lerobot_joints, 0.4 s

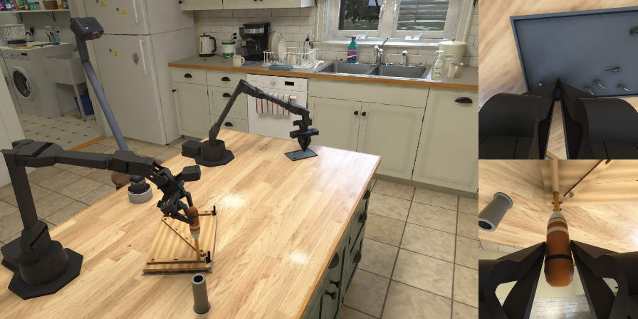R joints 31 6 94 0 49 0, 477 -219 193, 44 26 -86, -51 86 0, 31. L joints -35 32 84 1 64 99, 456 742 15, 1 -1 -100, -71 -70 0, 2. Camera 1051 -849 784, -48 76 -44, 86 51 -5
{"right_j1.pos": 31.0, "right_j2.pos": 5.5, "right_j3.pos": 94.5, "right_j4.pos": 0.0, "right_j5.pos": 49.5, "right_j6.pos": 0.4, "right_grip.pos": 47, "left_j1.pos": -34.8, "left_j2.pos": 32.2, "left_j3.pos": 83.7, "left_j4.pos": 0.8, "left_j5.pos": 63.9, "left_j6.pos": 99.2, "left_grip.pos": 3}

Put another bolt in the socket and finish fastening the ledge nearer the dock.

{"right_j1.pos": 31.0, "right_j2.pos": 5.2, "right_j3.pos": 94.5, "right_j4.pos": 0.0, "right_j5.pos": 49.6, "right_j6.pos": 0.4, "right_grip.pos": 40, "left_j1.pos": -34.8, "left_j2.pos": 32.2, "left_j3.pos": 83.7, "left_j4.pos": 0.8, "left_j5.pos": 63.9, "left_j6.pos": 99.2, "left_grip.pos": 1}
